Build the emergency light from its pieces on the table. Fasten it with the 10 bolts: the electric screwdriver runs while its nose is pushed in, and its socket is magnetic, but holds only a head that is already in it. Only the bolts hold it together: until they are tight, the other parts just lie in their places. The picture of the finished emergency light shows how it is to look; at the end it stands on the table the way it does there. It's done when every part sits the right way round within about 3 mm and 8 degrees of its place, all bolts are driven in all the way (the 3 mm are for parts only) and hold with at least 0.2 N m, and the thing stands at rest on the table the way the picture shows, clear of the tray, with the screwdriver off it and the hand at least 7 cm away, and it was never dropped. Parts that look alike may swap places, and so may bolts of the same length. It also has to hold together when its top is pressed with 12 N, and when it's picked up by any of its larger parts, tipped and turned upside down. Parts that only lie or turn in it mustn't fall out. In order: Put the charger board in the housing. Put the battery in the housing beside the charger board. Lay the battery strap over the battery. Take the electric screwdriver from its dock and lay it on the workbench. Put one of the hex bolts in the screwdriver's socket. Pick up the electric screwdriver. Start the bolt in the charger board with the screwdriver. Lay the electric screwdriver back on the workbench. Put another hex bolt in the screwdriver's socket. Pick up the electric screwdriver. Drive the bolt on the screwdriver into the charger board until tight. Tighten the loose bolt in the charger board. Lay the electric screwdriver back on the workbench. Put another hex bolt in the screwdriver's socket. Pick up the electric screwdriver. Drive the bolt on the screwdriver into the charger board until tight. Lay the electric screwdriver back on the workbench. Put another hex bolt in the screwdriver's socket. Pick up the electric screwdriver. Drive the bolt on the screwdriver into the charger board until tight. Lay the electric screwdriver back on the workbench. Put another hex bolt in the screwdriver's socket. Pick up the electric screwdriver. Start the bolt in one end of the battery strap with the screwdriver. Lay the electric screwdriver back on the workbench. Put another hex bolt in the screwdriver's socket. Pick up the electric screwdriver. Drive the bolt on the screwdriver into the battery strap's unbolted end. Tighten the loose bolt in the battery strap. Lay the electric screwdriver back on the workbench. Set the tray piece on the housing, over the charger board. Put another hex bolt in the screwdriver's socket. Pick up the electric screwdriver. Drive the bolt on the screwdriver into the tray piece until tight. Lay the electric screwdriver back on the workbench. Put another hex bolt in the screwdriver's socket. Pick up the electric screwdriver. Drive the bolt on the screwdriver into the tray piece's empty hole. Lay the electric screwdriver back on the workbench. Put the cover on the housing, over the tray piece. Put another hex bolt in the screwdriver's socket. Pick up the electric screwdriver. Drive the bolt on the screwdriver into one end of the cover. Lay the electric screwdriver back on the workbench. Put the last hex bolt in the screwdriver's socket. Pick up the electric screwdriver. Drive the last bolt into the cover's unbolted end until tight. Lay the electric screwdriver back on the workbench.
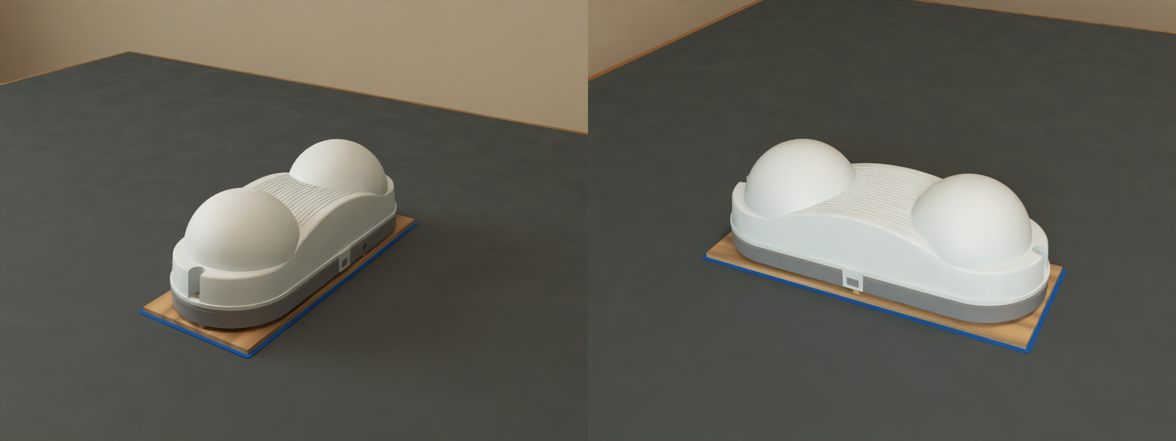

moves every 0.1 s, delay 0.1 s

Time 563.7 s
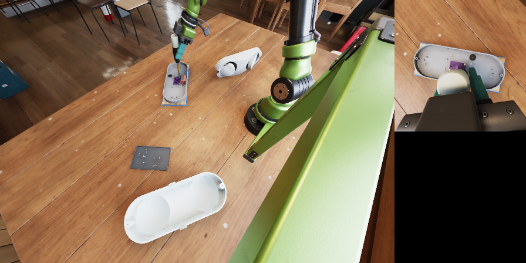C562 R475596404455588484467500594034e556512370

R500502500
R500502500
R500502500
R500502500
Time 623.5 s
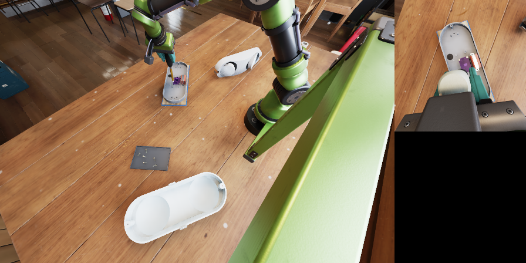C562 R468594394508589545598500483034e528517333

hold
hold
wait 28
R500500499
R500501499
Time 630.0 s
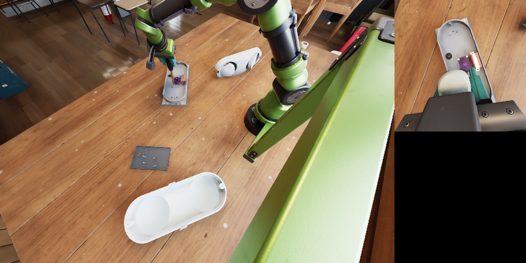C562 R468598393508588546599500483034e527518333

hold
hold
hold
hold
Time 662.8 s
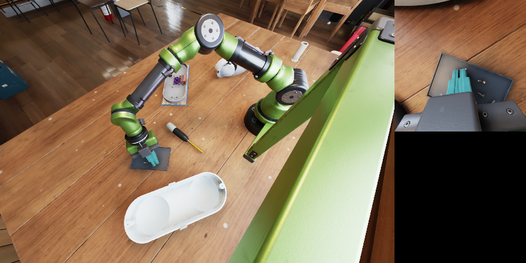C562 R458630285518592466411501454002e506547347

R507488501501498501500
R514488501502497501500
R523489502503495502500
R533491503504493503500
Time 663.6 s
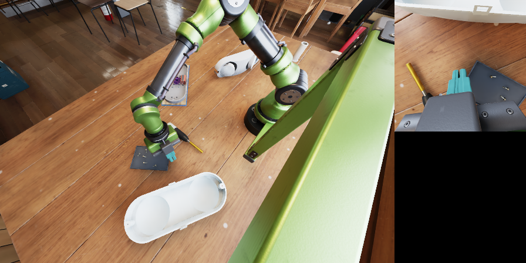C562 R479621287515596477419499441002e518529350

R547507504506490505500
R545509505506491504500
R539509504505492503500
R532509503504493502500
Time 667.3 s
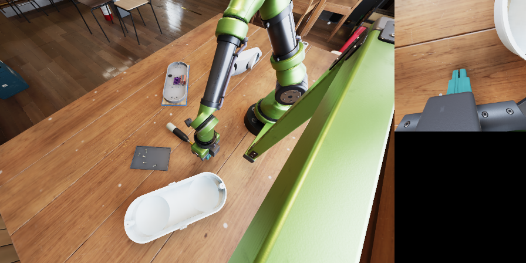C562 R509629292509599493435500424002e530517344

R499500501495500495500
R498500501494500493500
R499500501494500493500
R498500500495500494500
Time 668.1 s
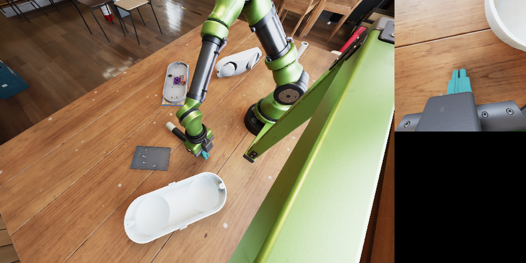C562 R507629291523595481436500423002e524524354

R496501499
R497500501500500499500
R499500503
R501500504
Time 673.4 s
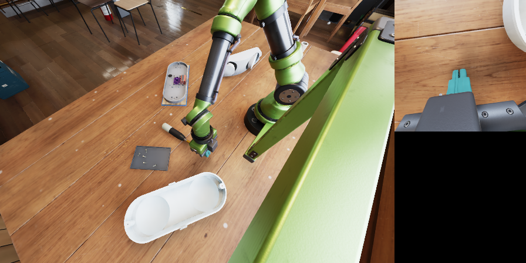C562 R509629294512599491441500419002e529518348

hold
hold
hold
hold
hold
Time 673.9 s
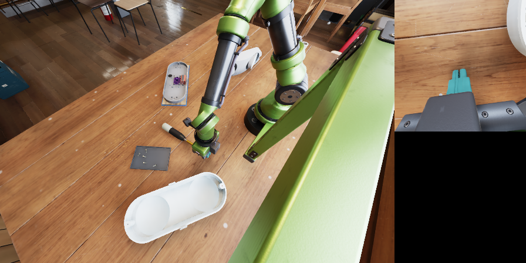C562 R509629293508600494442500418002e530516345

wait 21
R499500501
R498500503
R497500504
R497499504500499499500
R497499503499499498500
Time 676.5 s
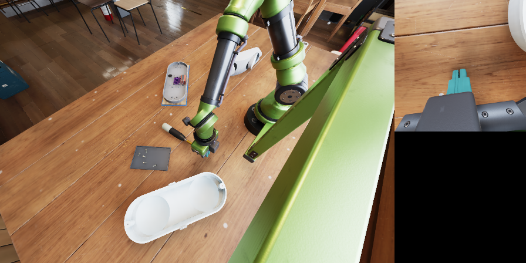C562 R508629295508600494442500418002e530516346

R497500502498500497500
R498500501497500496500
R498500501496500494500
R498500501495500493500
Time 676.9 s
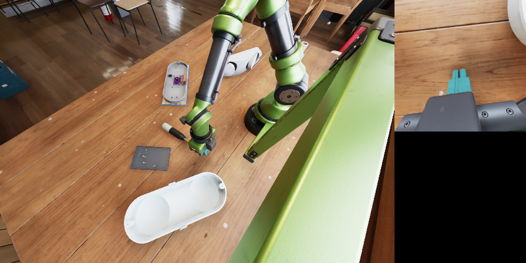C562 R507629295512599492443500418002e529518349

R498499500495500493500
R498499499496500494500
R496500498498500497500
R495500498499500498500
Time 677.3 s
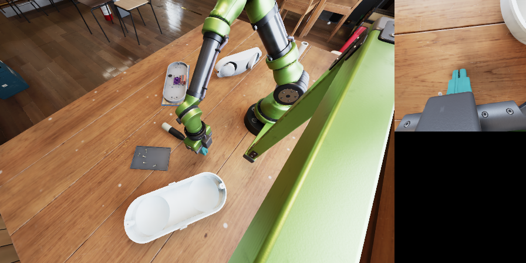C562 R507628295523596484443500418002e525523355

R496500498499500498500
R496500498
R497501498
R498501500499500500500
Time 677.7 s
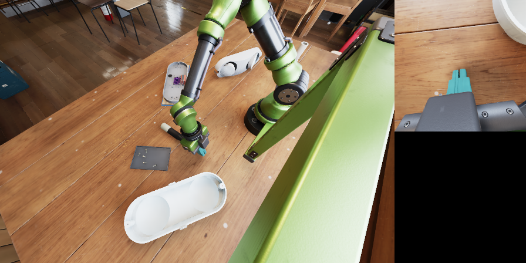C562 R505628294526595483443500418002e523525356

R499501503
R501500505
R502500505500500499500
R502500505
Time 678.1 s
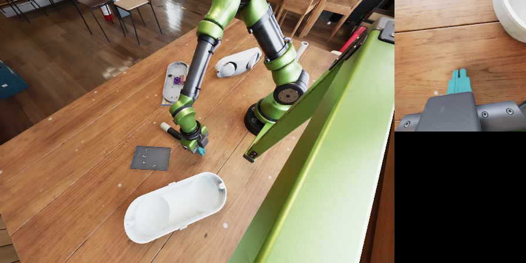C562 R505629295526595482443500418002e523526357

R502500506
R501500505500500499500
R500500504499500498500
R498499503498500498500
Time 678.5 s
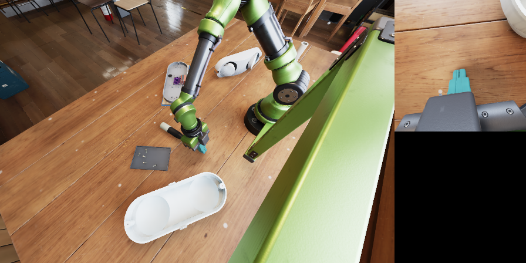C562 R506629297528594481443500418000e524526358

R498498502497500497500
R498499501497500495500
R498499501496500494500
R498498501496500494500
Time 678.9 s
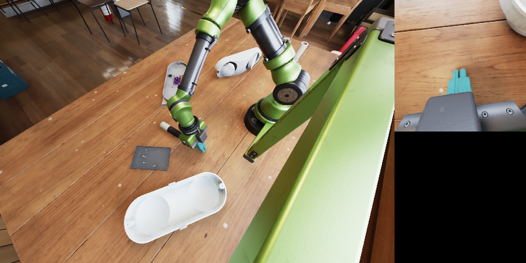C562 R505628298533592477443500418002e523529361

R498498501496500495500
R499499500497500497500
R500499499499501498500
R502499498
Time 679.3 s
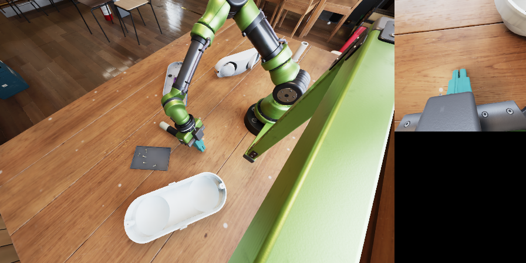C562 R505627298540587472443500418002e521533365

R503499498499500499500
R503499498
hold
hold
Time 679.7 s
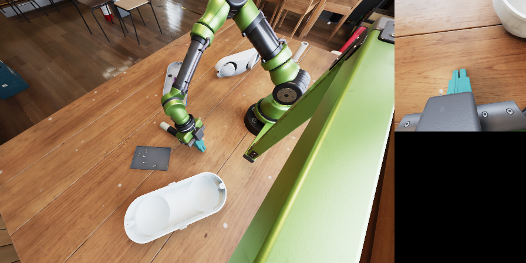C562 R505627298541587471442500418002e521533365

hold
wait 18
R500499500500500499518
hold
R500500500
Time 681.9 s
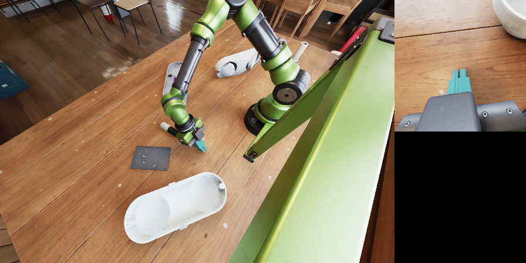C562 R505627298541586471443500418002e521533365

hold
hold
hold
hold
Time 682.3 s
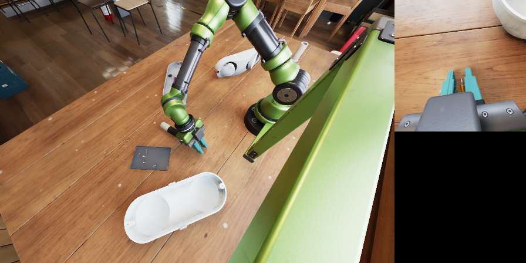C562 R505627298542586471443500418020e521533365

hold
hold
hold
hold
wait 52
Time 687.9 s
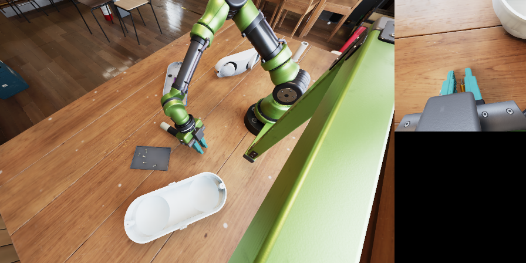C562 R505627298542586471443500418020e521533365

hold
hold
hold
hold
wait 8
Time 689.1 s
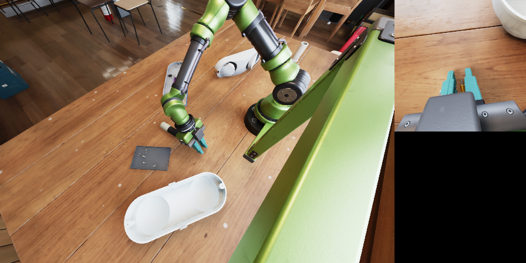C562 R505627298542586471443500418020e521533365

hold
hold
hold
hold
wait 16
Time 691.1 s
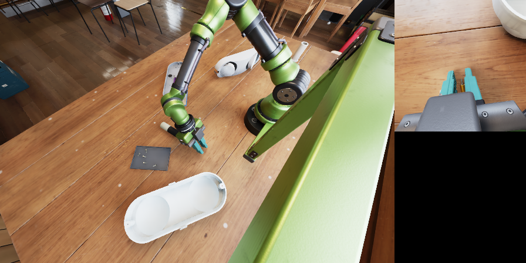C562 R505627298542586471443500418020e521533365

R500499500
R498496501
R496492503
R493486505500501500500e506496505
R490481505500504500500
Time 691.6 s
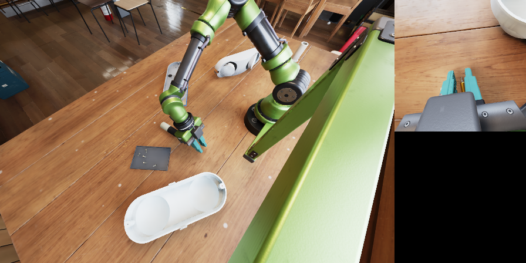C562 R504624299542586471442500418020e522532365

R490479504500509500500
R490479504500515500500
R490481503500523501500
R490484503501529501500
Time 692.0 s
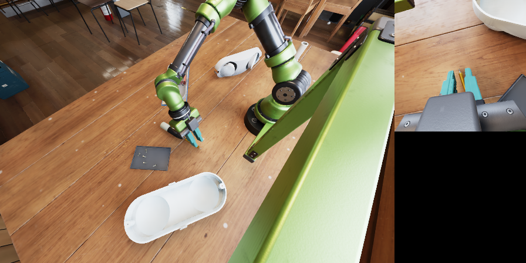C562 R499615301535586464428500430020e527528368

R490487503501531500500
R490489502501532500500
R489490503502533500500
R489490504503533500530
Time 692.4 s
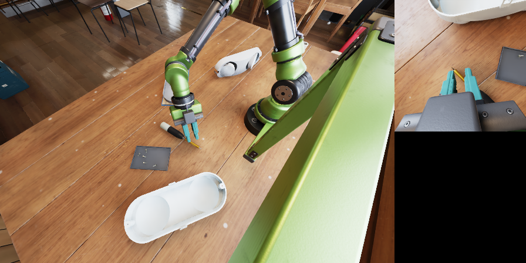C562 R495609302514588454404500472020e539519368

R489491505503533500500
R489492506504533500500
R489492506504533499500
R489493507505533499500
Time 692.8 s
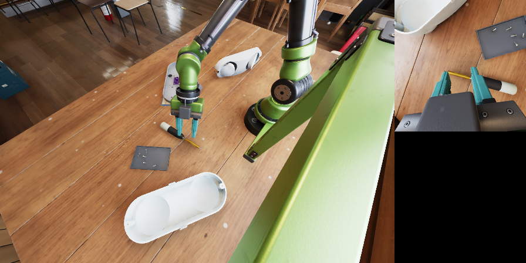C562 R490605304491590458403501523048e550510360

R490495509506532498500
R490495509506532496500
R490496509505532495500
R490496509506532494500
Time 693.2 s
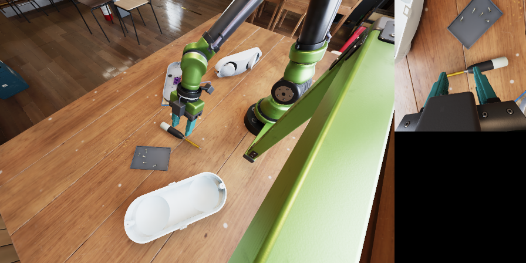C562 R485603308478594474426501567050e558504345

R491498509506532492500
R492499510505531490500
R493500510505531488500
R493502509504530486500
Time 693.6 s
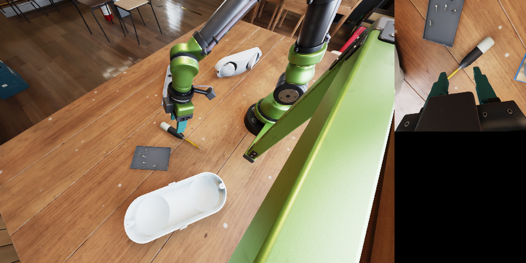C562 R481602312483598492466502594050e554504340

R492504508502529484500
R492506508501528482500
R493508508499526480500
R493509507497524478500
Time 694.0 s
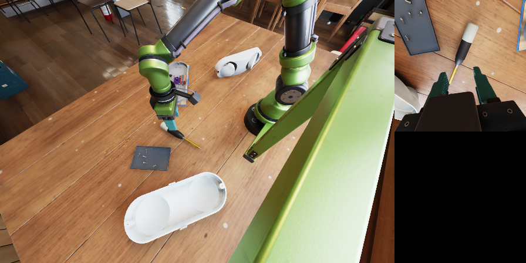C562 R478604316508600498510502600050e541509341

R493511507495521477500
R493513506492519476500
R492514505489516474500
R492515504487513473500
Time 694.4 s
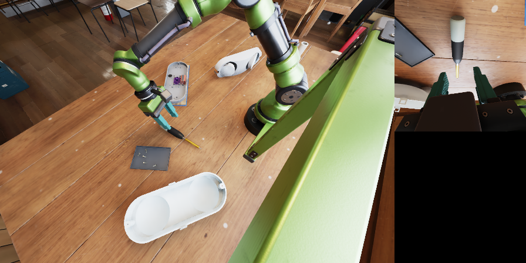C562 R475609319540590481541501591050e523523346

R493517504487510474500
R494519504486508476500
R494518503487505479500
R494515502489502483500
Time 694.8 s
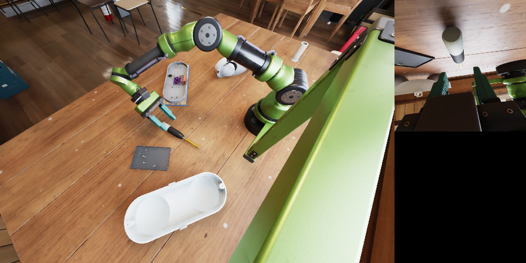C562 R471617321566562458554501584050e507548351

R496511501493501488500
R498507500496502493500
R499503499
R499501500
